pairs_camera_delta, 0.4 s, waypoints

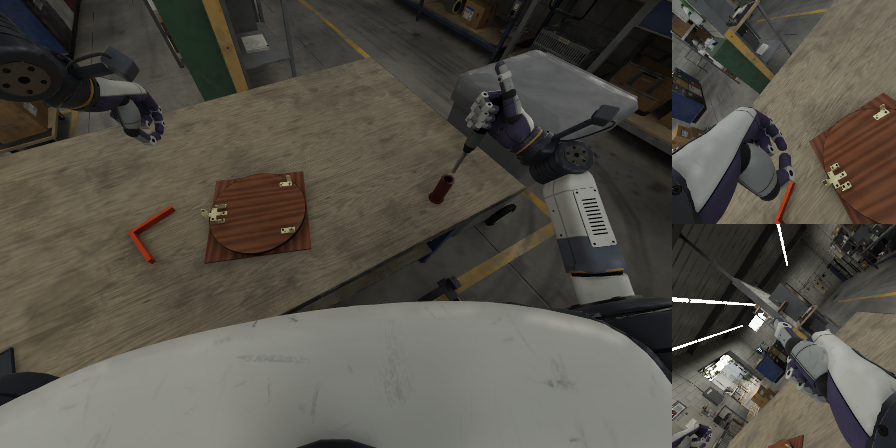R 269 -249 467, -99 -13 -5, 10 -93 34, 0, tips 67 94 80, 22 35 63, 5 32 58, -12 28 54, -27 35 66. L -359 -176 459, 0 50 87, 13 86 -49, 0, tips 18 -37 107, 19 -57 108, 6 -43 74, -10 -41 66, -21 -39 60. Base. Camera 603, 0 -50 -87

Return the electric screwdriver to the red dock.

R: position x=+0 y=+5 z=+9 rotation rx=+0.0 ry=+0.4 rz=-0.2 thumb thumb_x=-3 thumb_y=+2 thumb_z=+0 index index_x=+0 index_y=+1 index_z=-2 middle middle_x=-1 middle_y=+4 middle_z=-2 ring ring_x=+0 ring_y=+2 ring_z=-4 little little_x=+0 little_y=+0 little_z=-3 | L: position x=+0 y=+0 z=+0 thumb thumb_x=+0 thumb_y=+0 thumb_z=+0 index index_x=+0 index_y=+0 index_z=+0 middle middle_x=+0 middle_y=+0 middle_z=+0 ring ring_x=+0 ring_y=+0 ring_z=+0 little little_x=+0 little_y=+0 little_z=-1 | base forward=+0 left=+0 turn_left=+0.0
